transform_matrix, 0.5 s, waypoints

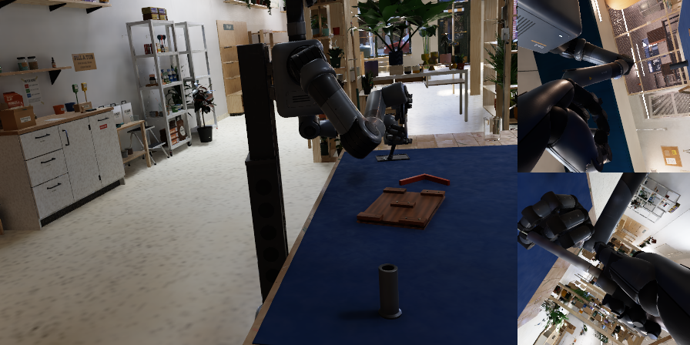R 466 98 313, 84 50 -22, -53 84 -10, 0, tips 68 95 79, 23 31 74, 6 27 63, -12 25 62. L 433 74 186, 52 -85 -6, 72 47 -51, 0, tips 17 -41 107, 24 -52 108, 6 -44 68, -13 -42 60. Base. Camera 38 -1691 576, -10 96 -25, 99 7 -11
right matrix: -0.133 -0.530 0.837 0.466 -0.198 0.842 0.502 0.098 -0.971 -0.100 -0.217 0.313; gripper: 0.000; thumb: 0.068 0.095 0.079; index: 0.023 0.031 0.074; middle: 0.006 0.027 0.063; ring: -0.012 0.025 0.062
left matrix: -0.463 0.721 0.515 0.433 -0.220 0.470 -0.855 0.074 -0.859 -0.509 -0.059 0.186; gripper: 0.000; thumb: 0.017 -0.041 0.107; index: 0.024 -0.052 0.108; middle: 0.006 -0.044 0.068; ring: -0.013 -0.042 0.060
base: 0.000 0.000 0.000

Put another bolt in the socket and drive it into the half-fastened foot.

right matrix: -0.136 -0.531 0.836 0.465 -0.198 0.841 0.503 0.097 -0.971 -0.097 -0.220 0.316; thumb: 0.067 0.095 0.079; index: 0.023 0.031 0.068; middle: 0.006 0.032 0.061; ring: -0.012 0.028 0.055
left thumb: 0.018 -0.044 0.105; index: 0.024 -0.049 0.107; middle: 0.006 -0.044 0.067
